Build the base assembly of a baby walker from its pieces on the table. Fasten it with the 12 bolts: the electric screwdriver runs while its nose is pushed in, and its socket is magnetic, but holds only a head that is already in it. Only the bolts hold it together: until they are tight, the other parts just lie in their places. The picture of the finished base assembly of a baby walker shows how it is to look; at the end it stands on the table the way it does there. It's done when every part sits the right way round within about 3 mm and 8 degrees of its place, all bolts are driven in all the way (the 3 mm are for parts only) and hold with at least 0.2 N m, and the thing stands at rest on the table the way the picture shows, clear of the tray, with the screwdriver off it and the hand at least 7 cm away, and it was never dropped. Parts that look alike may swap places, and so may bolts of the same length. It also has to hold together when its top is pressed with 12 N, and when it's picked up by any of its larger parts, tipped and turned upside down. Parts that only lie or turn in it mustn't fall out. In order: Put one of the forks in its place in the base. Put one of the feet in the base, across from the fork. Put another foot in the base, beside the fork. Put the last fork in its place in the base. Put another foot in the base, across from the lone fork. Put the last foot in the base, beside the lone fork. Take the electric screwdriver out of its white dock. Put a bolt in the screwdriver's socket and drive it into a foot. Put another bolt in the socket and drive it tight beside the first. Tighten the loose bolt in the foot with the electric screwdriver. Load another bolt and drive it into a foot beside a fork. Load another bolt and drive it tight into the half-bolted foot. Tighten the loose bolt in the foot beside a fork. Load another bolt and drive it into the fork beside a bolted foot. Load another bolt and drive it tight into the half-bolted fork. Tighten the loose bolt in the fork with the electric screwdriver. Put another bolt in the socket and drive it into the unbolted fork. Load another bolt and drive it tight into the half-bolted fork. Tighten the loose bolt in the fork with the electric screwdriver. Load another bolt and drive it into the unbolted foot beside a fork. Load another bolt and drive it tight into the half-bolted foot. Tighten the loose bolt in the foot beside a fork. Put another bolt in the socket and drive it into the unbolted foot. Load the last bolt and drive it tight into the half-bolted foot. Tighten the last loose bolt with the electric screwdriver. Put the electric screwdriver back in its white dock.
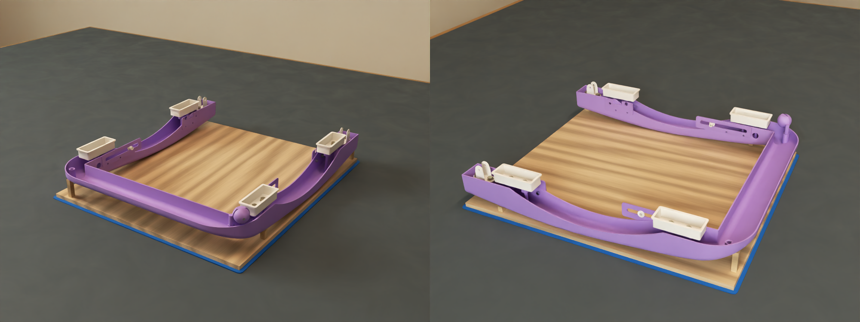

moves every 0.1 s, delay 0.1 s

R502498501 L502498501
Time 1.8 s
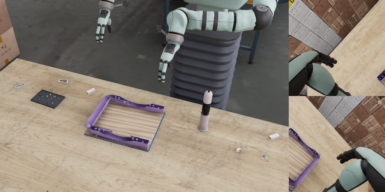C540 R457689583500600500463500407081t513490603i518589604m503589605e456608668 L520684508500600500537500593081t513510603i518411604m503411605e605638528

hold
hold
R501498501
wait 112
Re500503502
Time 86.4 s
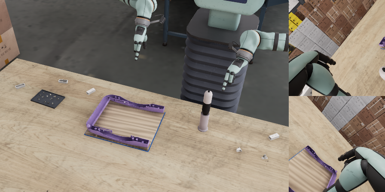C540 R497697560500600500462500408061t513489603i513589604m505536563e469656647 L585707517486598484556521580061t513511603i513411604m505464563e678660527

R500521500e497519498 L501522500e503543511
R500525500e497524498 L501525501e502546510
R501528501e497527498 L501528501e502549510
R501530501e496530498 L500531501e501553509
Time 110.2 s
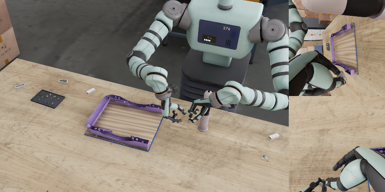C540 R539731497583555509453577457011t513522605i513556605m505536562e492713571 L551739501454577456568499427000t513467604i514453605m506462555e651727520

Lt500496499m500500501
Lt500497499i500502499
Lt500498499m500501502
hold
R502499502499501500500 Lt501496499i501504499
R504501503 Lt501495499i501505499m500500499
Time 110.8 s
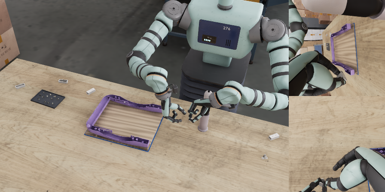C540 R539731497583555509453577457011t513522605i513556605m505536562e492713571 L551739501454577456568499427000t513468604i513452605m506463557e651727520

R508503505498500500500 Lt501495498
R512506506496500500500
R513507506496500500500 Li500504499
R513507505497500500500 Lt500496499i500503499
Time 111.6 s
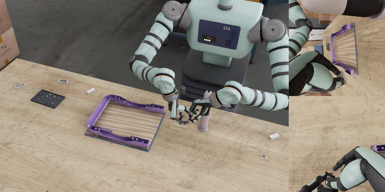C540 R547737499583556505453574452011t513522605i513556605m505536562e495720574 L551739501454577456568499427000t513467604i513453605m506463556e651727520

hold
R501499502 Lt501495498
Rt499504500i500496500
Rt499506500i500495500
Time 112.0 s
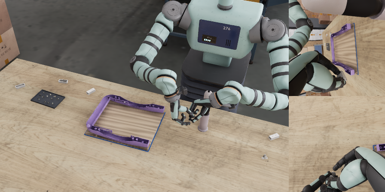C540 R548738499583556505453574452010t513523605i513556605m505536562e496721574 L551739502454577456568499427000t513467604i514453605m506463556e651727520

Ri500494500 Li500505499
Rt500506500i500494500 Li500505498
Rt500505500i501494500
Rt500502499i500497499 Lm500500499
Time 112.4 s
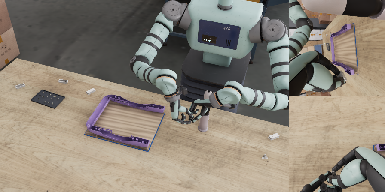C540 R548738499583556505453574452002t513529605i513551606m505536562e496721574 L551739501454577456568499427000t513467604i513453605m506463556e651727520

Rt500505498i501494498m500500499
R501499501t501507497i501493497m500500497
Rt501508498i501493498
Rm500500497
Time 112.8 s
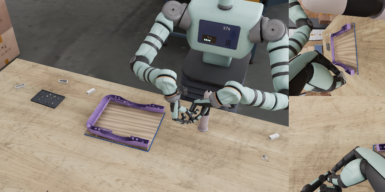C540 R548738499583556505453574452000t513530605i513549606m505536561e496721574 L551739501454577456568499427000t513467604i514453605m506463555e651727520

Rm500500497
hold
Rm500500497
hold
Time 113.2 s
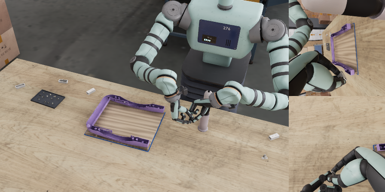C540 R548738499583556505453574452000t513530605i513549606m505537558e496721574 L551739501454577456568499427000t513467604i514453605m506463555e651727520

Rm500500498
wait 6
Lt500495499
hold
hold
hold
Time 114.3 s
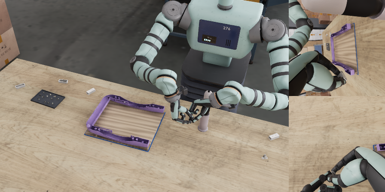C540 R548738499583556505453574452000t513530605i513549606m505537555e496721574 L551739501454577456568499427000t513468604i514453605m506463555e651727520

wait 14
Li501503499
Lt500498500i500501500
Lt500501500i500499500
hold
Lt500502500i500498500
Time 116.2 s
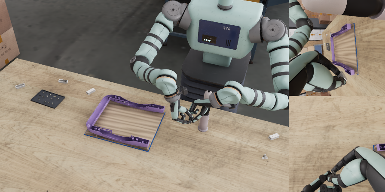C540 R548738499583556505453574452000t513530605i513549606m505537555e496721574 L551739501454577456568499427000t513468605i514452605m506463555e651727520

Lt500503500i500498500
Lt500507500i499495500m500500501
Lt500512500i499489500m500500502
hold
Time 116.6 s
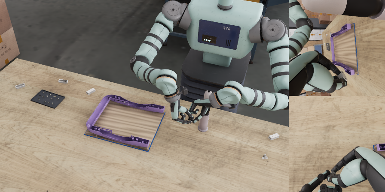C540 R548738499583556505453574452000t513530605i513549606m505537555e496721574 L551739501454577456568499427005t513473605i513448605m506463555e651727520

Lm500502504
Lm499500505
Lm499500505
hold
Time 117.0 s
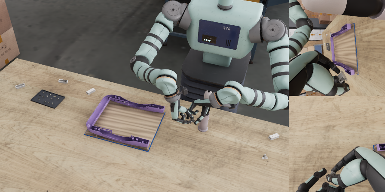C540 R548738499583556505453574452000t513530605i513549606m505537555e496721574 L551739501454577456568499427017t513481605i513440605m505464560e651727520

R499498501 L501497502
R498497501 L502495503
R496496501 L504492504
R493495501499500500500 L507490506
